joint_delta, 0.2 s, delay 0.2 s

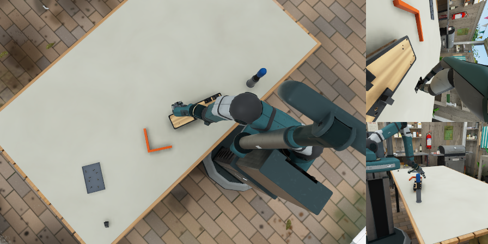R joints -106 53 121 -46 -53, -68 523 92, 35 53 -77, -82 57 2, 0, tips 15 37 125, 17 55 126, 6 44 67. Torso joints 710. Base. Camera -243 363 1386, 9 6 -99, 61 -79 1

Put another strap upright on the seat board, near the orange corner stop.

R485501497503500500t501507498i501495498m500500500 B500500599
